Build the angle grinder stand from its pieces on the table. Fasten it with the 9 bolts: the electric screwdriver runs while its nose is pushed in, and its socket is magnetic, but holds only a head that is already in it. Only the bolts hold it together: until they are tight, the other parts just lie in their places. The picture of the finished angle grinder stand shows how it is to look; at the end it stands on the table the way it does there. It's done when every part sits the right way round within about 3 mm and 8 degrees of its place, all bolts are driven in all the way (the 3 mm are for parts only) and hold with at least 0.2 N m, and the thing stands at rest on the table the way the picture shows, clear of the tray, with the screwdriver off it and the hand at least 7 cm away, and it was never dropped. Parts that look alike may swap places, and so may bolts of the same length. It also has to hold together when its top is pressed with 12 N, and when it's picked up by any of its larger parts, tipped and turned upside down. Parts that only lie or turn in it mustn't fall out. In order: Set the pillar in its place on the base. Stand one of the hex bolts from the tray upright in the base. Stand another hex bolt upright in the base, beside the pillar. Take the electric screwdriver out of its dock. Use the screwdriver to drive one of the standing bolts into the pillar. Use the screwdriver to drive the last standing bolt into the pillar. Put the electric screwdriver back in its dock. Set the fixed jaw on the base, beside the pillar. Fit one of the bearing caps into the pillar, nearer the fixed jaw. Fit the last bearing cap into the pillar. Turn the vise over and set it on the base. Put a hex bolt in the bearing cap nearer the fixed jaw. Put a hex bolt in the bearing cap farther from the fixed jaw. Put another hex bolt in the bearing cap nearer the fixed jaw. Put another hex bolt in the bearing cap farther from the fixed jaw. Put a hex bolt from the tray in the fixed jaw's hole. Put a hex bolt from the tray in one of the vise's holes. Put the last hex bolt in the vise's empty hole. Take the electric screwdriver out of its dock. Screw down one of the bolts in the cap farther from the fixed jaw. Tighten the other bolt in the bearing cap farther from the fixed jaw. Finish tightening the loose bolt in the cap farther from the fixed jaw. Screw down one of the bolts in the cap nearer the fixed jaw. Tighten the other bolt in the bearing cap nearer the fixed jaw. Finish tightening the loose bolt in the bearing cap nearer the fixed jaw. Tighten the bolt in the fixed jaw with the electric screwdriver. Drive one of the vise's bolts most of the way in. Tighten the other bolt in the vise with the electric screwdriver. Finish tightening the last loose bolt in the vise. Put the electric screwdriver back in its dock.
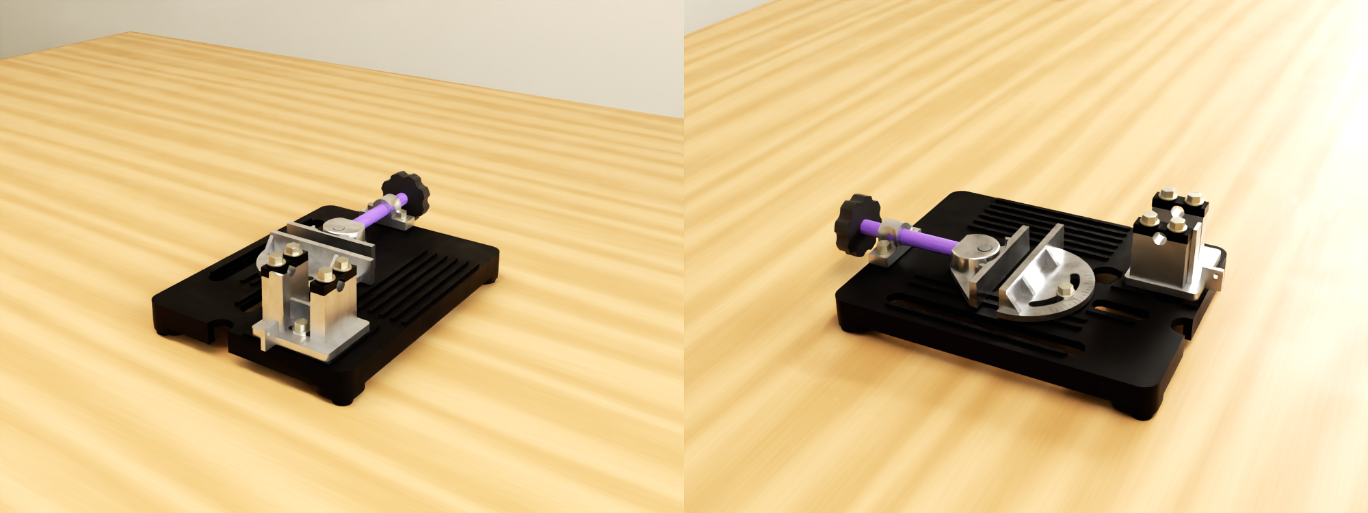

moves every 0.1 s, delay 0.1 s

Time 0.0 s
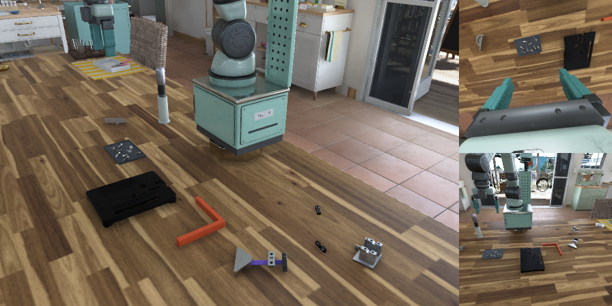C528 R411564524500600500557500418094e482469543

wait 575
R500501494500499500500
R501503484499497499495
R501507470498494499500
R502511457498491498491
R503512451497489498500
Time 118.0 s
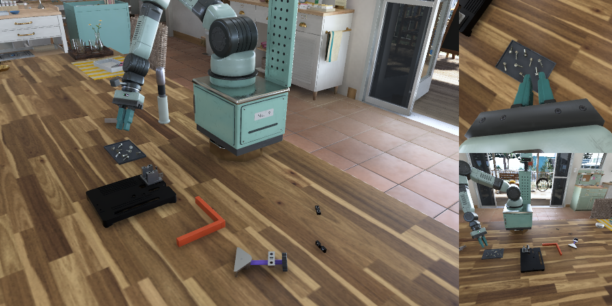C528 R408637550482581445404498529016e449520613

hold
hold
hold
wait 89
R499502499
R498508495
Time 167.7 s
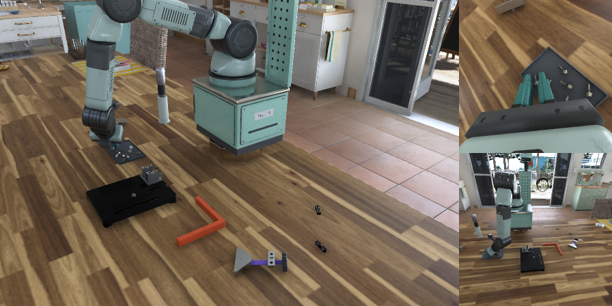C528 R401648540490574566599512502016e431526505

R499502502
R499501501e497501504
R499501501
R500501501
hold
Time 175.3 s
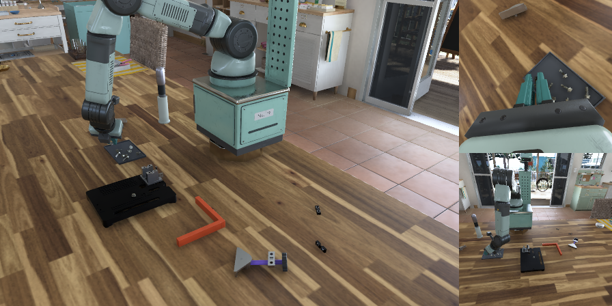C528 R401642540489575566599513502011e431522507

R514475478493510508500
R519479469489514511500
R523482463486516514500
R524486459485517514500
R522489459485518513500
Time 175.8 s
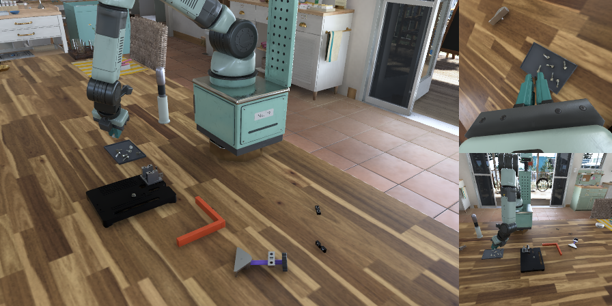C528 R410630526487583554593530477011e442506506

R520490458484519513500
R520492457484519512500
R521495456484520510500
R522497456484520509500
R525498457484520509500
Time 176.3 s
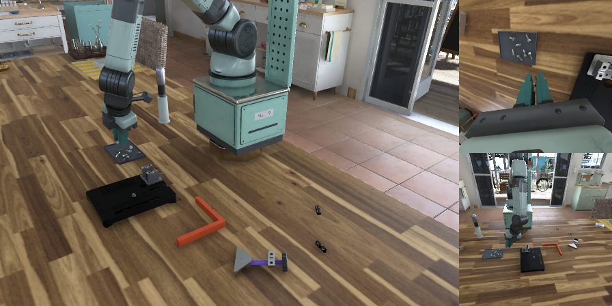C528 R422626501482593533567536435011e458496500

R528498459484521509500
R530500462483521508500
R533503465483520506500
R534507465483521505500
R532510465483521505500
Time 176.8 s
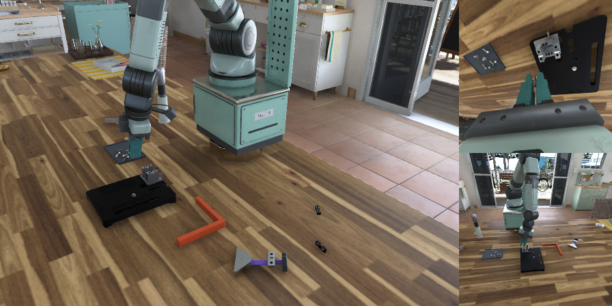C528 R438627480478597512532519407011e475494490

R527514469484519504500
R523516474486516503500
R516520483490512501500
R509522490495506501500
R504523496498503500500
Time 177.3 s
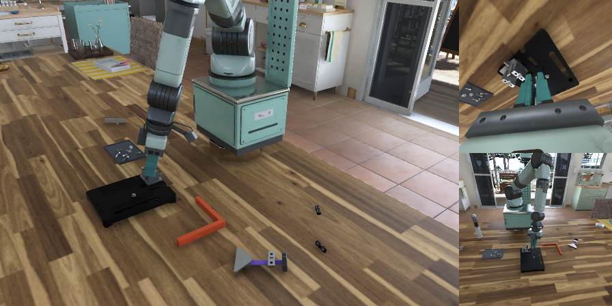C528 R448636469475597499507500400011e487502479

R501520499499500500500
R500512500
R500505501
hold
hold
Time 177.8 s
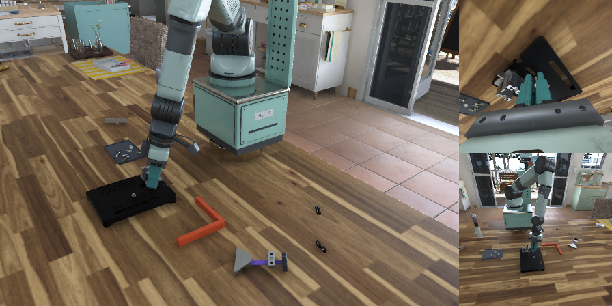C528 R448642468474597498507499400011e487507475

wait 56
R500501500
R500503500
R499504500
R499504501
R499504501
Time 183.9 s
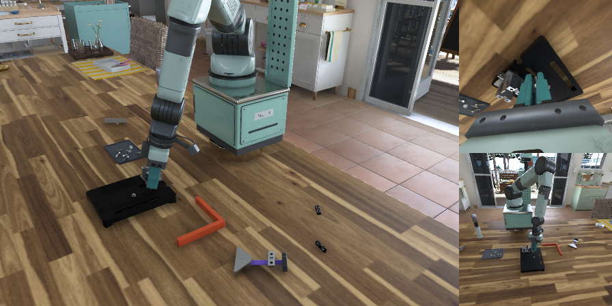C528 R448643468475597498507499400011e487508474

R499504500
R500504499
R501504499
R501503500
hold
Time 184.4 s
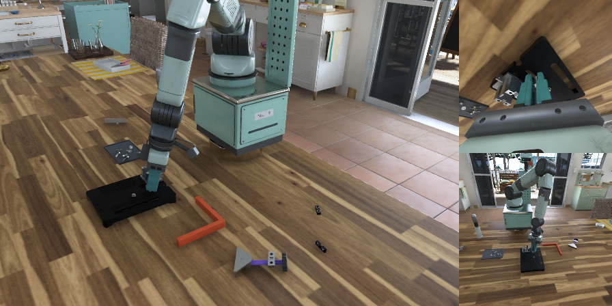C528 R448645469475597498507500400011e486510473

hold
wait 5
R500500500500500500514
R500500500500500500505
hold
hold
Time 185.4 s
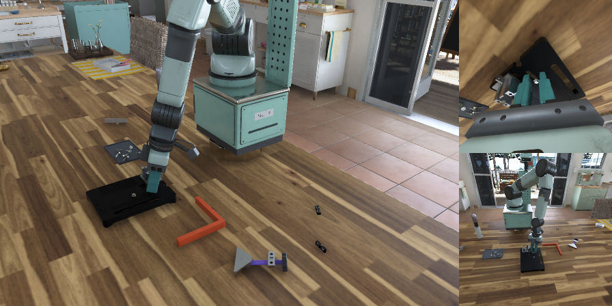C528 R448645469474597498507500400025e486510473

hold
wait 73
R500495500
R500486501
R500476501
R499467501500501500505
